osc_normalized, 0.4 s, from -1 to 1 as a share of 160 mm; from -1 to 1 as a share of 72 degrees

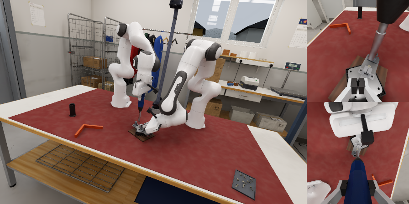R 401 -13 257, 0 0 -100, 100 -7 0, 34. L 427 43 80, 6 -88 -47, -100 -7 1, 3. Camera 1262 303 576, -90 -25 -35, -31 94 13

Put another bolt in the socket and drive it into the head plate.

[0.423, 0.031, 0.240, 0.000, 0.000, 0.015, 0.40, 0.010, 0.167, 0.141, 0.011, -0.013, -0.003, 0.83]
